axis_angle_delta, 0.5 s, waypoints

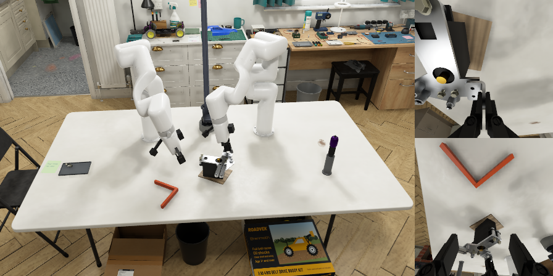R 497 -160 955, -10 27 -96, -94 -35 0, 80. L 385 76 906, 8 25 -97, -95 32 0, 4. Camera 1769 -90 1938, -82 4 -58, 6 100 -2

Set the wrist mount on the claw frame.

right position: 0.0 0.0 0.0
left position: 0.1 -0.1 -0.3; rotation: -0.95 0.12 0.30 0.1; gripper: 0.0
